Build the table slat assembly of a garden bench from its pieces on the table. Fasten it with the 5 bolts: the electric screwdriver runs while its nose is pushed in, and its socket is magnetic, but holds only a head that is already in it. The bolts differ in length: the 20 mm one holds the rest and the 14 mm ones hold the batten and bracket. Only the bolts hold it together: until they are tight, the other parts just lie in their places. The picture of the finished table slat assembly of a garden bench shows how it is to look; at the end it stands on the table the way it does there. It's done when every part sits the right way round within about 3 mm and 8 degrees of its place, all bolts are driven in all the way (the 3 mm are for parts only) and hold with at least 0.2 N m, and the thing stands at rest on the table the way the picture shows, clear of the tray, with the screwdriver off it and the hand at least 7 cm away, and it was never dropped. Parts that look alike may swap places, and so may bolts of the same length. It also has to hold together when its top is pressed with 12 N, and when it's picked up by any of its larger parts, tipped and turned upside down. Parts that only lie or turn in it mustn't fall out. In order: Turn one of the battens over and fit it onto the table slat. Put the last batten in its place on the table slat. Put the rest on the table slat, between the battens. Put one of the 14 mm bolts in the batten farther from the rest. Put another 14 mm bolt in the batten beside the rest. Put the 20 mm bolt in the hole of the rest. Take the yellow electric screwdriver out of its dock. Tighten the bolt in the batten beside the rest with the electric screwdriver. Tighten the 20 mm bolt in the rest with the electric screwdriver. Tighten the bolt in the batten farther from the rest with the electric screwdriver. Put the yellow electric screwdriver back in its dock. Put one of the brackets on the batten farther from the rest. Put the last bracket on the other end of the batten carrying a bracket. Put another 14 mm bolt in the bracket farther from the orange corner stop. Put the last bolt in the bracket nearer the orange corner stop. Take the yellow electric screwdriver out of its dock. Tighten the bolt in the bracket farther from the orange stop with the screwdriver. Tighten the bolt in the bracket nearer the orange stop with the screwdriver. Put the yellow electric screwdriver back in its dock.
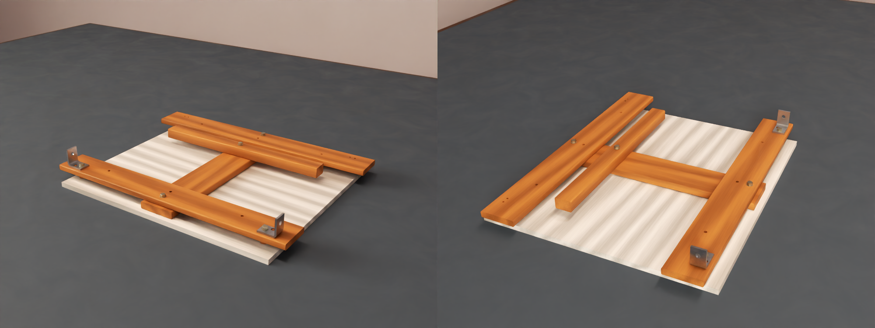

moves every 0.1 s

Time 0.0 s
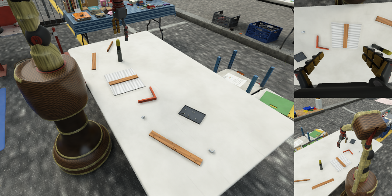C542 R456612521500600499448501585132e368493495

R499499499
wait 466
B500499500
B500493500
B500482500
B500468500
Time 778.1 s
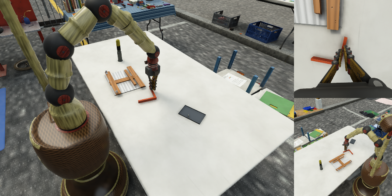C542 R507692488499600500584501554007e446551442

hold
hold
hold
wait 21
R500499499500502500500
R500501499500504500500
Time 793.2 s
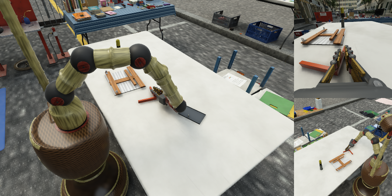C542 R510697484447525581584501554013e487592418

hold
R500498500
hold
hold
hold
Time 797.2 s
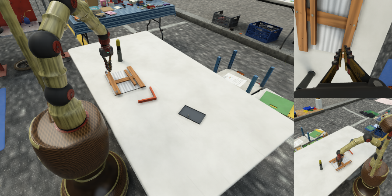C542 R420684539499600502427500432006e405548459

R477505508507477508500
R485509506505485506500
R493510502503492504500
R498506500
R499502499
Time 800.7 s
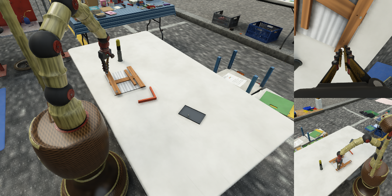C542 R415688541491599506441500419006e405550460

R501502499500500499500
R501503498500500499500
R500502498500500499500
R500501498
R500500499
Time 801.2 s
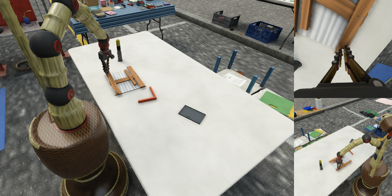C542 R415690541492600506441500419006e405551461

R500501499
R499501499
R499501499
R500501499
R500501499
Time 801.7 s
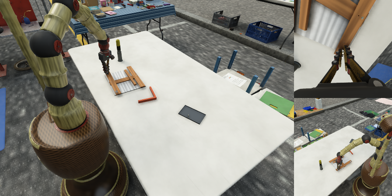C542 R415692541492600506441500419006e406552462

R500501499
R500500499
R500500499
R500500499
hold
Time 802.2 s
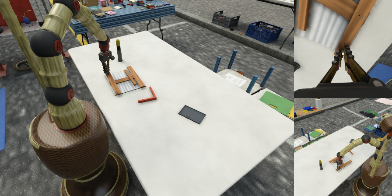C542 R415693541492600506441500419006e406552463

R499499499
hold
hold
R499498499
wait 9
R499498499500500500514
R499498499500500500505
hold
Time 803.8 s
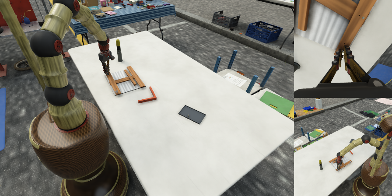C542 R415693541493600506441501419006e405552463

hold
hold
hold
hold
R501497499
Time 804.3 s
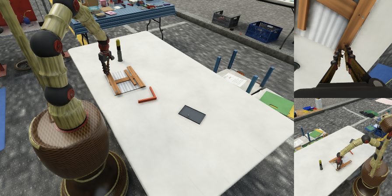C542 R415693541493600506441500419011e405552463

R501495499
R500489498
R500484498
R499482498
R499486498
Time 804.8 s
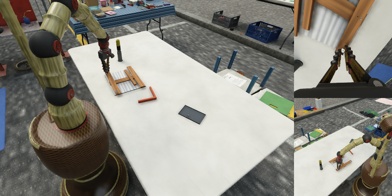C542 R415688541493600506441501419011e405550460

R499492499
R500496499
hold
hold
hold
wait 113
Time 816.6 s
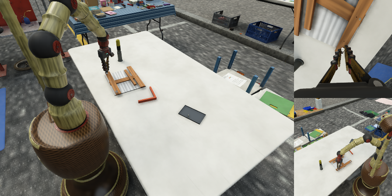C542 R415686541493600506441500419011e405549459

R502498497500500500513
R507497494500502500500
R517496487500505500500
R527494478500507500500
R536493472500509499500
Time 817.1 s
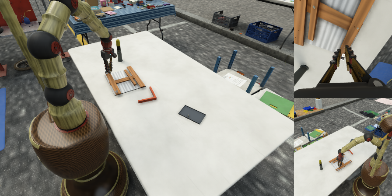C542 R424685535493600506435500424020e407547456

R540494469500511499500
R541496469499511499500
R541497468499511499500
R541498467499512499500
R542499466499512499500
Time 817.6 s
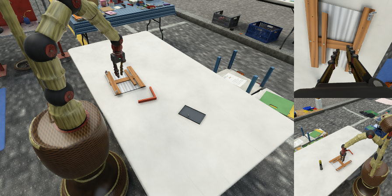C542 R446684519495600507421500439024e415544446

R542499467498512498500
R543499467498511498500
R542499467499511499500
R542500467499512499500
R542500467499512499500
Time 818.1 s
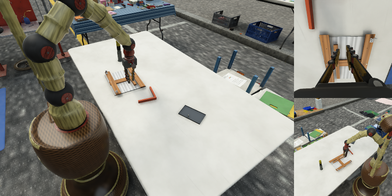C542 R468684502497600507410500456024e422543439

R543500467498512499500
R543500467498512498500
R542500468498512498500
R542500468499511499500
R542500467499511499500
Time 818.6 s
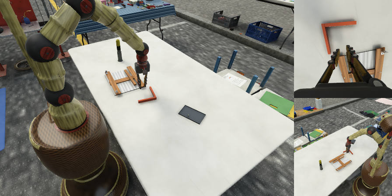C542 R491685486499600505403500476024e432544434

R542500466498512499500
R542500467498512499500
R542500467499512499500
R543499467499512499500
R544499467498511499500
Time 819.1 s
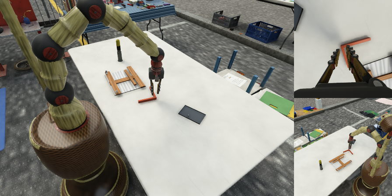C542 R513685469500600504400500497024e443548429

R544500468498511499500
R543501468499512499500
R542500467499512499500
R542500467499511499500
R542501467498511499500
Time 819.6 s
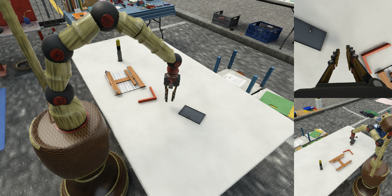C542 R536687452500600502402500517024e456553424

R542501467498512499500
R542500468499512499500
R542500468499511499500
R540501468499511500500
R533504472499510500500
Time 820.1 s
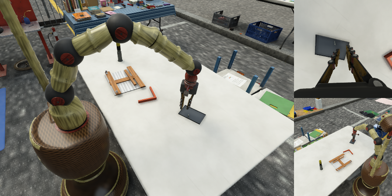C542 R558688436500600500407499538024e470562418

R525508480499507499500
R514508489499504498500
R505507496499502499500
R500503500
hold
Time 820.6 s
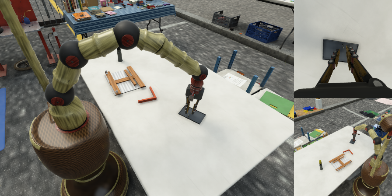C542 R564692432500600499410500543024e476568416

hold
hold
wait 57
R499499500500499500476
R498500499500497500500
R498502498500495500500
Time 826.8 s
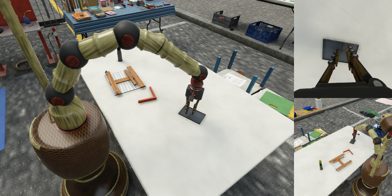C542 R564692431500600499408500540024e476568416

R497502498500494499500
R497503498500493499500
R496503497500493500500
R497503497500493500500
R497503498500493500500
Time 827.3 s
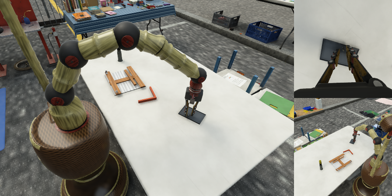C542 R563695430501600500404501528023e476569415

R497503498500493500500
R497503498500494500500
R498502498500495500500
R498502499
R499502500
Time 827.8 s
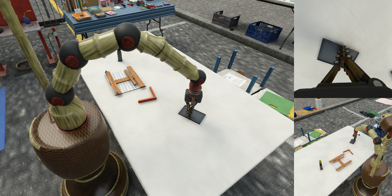C542 R562697429500600500402500520000e476569415

R499502500
R498498500
R498498500
hold
hold
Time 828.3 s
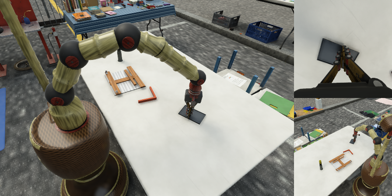C542 R562698429500600500402500520000e476570415

hold
hold
hold
hold
R499499501
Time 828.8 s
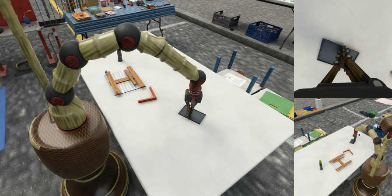C542 R562698429500600500402500520000e476570415

R500499502
R501499504
R502499505
R502499505
R502499505
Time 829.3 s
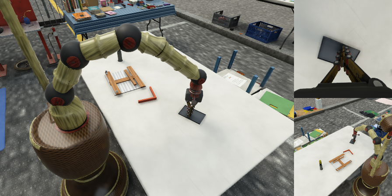C542 R564698431500600500402500520000e477571416

R502499505
R503499505
R503499505
R502499505
R502499505
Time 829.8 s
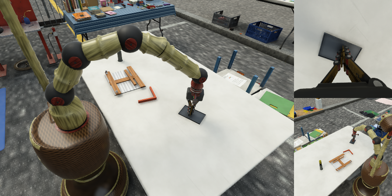C542 R566698433500600500402500520000e478572417

R501496503
R499492501500500499528
R497485497
R495479495
R495483495
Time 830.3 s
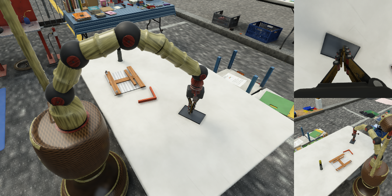C542 R565692433501600500402501520004e476569417

R497492498
hold
hold
hold
hold
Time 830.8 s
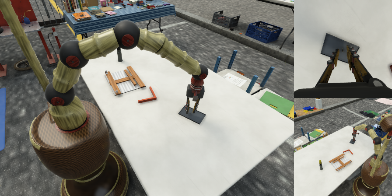C542 R565691432501600500402501520028e476568416

hold
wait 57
R499498500500500500483
R499499500
R499501501
R499503502500501500500
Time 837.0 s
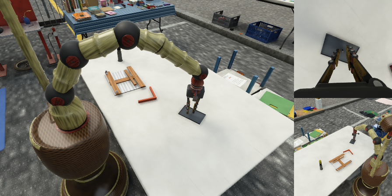C542 R565692432501600500402501520018e476568416

R499503502
R499503501
R499504501
R499504501
R500504501500501500500
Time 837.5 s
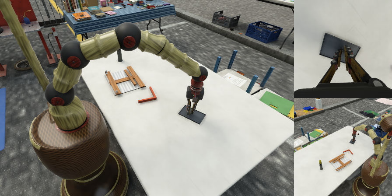C542 R565695433501600500402501521011e477570417

R500504501
R499504501
R499503501
R499503501
R499503501500501500500
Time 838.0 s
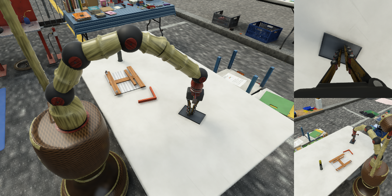C542 R566698433500600500402501522011e478572417

R499503501
R499502501
R499502500
R499498500
hold
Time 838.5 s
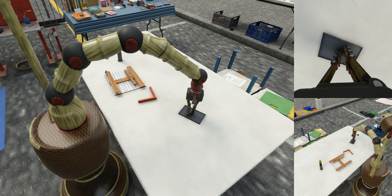C542 R566699434500600500403500523011e479573417

hold
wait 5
R498498500500500500497
hold
hold
R499498501500500499504
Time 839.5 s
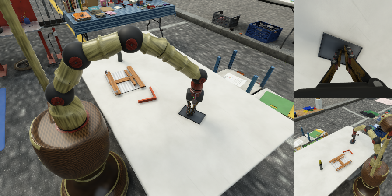C542 R566699433500600500403500523008e479573417

hold
hold
hold
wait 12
R498495501
R496492502500502500500
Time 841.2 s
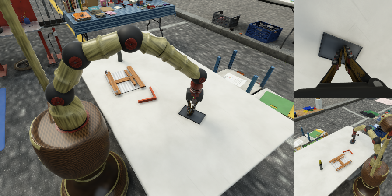C542 R565698434501600500403501523007e478572417

R490488507500509500500
R483487513500517500500
R477489520499524500500
R472492525500529501500
R470494526500532501500
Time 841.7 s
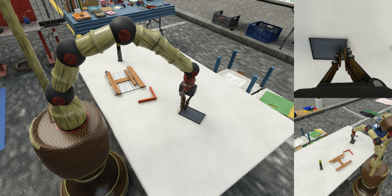C542 R555694443501600499419501558007e472566421

R470495526500533501500
R470495526500533500500
R470495527501533500500
R469494527501533500500
R469494527501533501500
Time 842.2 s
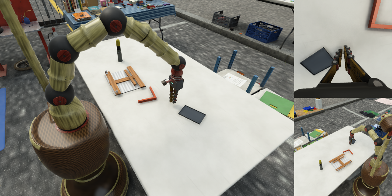C542 R540692457501600499466501594007e462559427

R471494527500533501500
R472495527500533501500
R471496527500533501500
R471495527501533500500
R471495526501533500500
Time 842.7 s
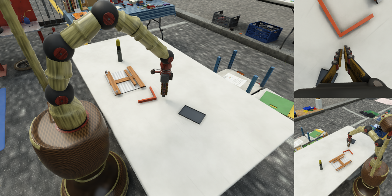C542 R525690471500600499525501597007e454554433

R472494526501533500500
R473495527501533501500
R473495527501533501500
R473497525500531501500
R476498522500528500500
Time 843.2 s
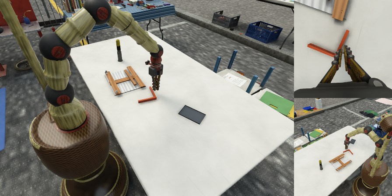C542 R511689485499600499574501567007e446552438

R483503515501521500500
R490508508501513500500
R495509502501506501500
R499505500
R500501498
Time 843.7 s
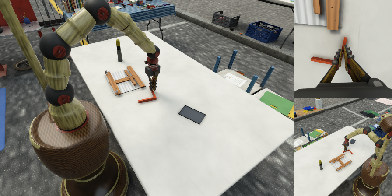C542 R507692488499600500584501554007e445553441

hold
hold
hold
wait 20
R500499499
R500501499
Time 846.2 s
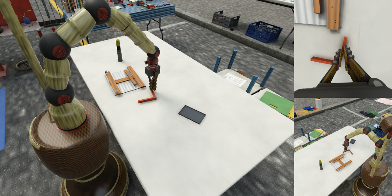C542 R507692488499600500584501554007e445553441

R500502499
R500503498
R500502498500501499500
R499502499
R499501499
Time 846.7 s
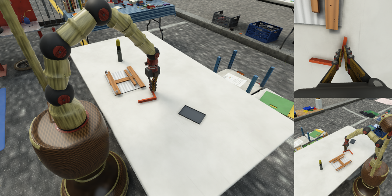C542 R507694488500600500585500553007e445554442

R499501499
R500498499
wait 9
R499499499500500500515
R500499499500500500506
hold
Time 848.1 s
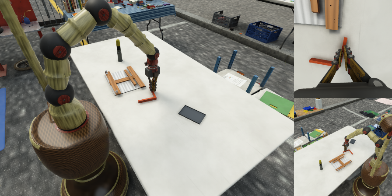C542 R507695488500600500585500553010e445554442

hold
hold
R499499498501500501500
R499498498503500502500
R500497497507500505500
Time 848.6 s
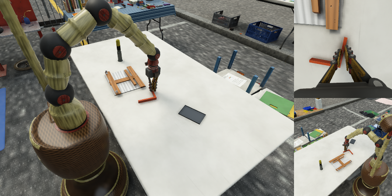C542 R507694488497600503585501553013e446554441

R500496497511499507500
R501496496516499510500
R501497496519500512500
R502498496522500513500
R502499496523500514500
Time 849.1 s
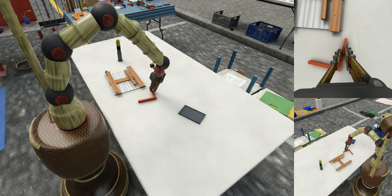C542 R508694486478592533584501554013e453556432

R502499496523500514500
R502499496524500514500
R501500496524500514500
R502500496524501515500
R501500497523501515500
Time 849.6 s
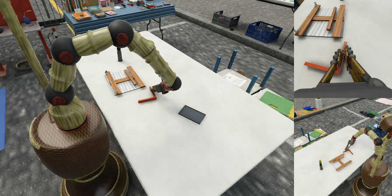C542 R509695484458563565584501554013e469570423

R501500497523500514500
R500500497522500513500
R500501497521500512500
R500501498516500509500
R499500499510500506500
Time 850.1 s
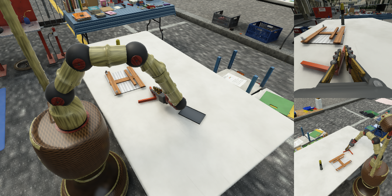C542 R510696483448529580584500554013e483590417

R499498500505500503500
hold
hold
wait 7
R498499501
R498500501
